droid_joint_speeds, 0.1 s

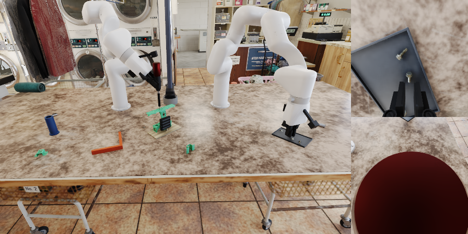R joints 30 -28 -1 150 55 42 89, 373 -54 263, 11 70 -71, 99 -14 1, 29. L joints -45 21 15 125 -9 35 -6, 480 573 40, 0 0 -100, 30 -95 0, 12. Camera 1271 55 525, -89 -2 -45, 0 100 -3

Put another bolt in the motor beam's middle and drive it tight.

[0.01, 0.00, 0.00, 0.03, 0.02, -0.02, -0.02, 1.00, 0.00, 0.00, 0.00, 0.00, 0.00, 0.00, 0.00, 0.87]
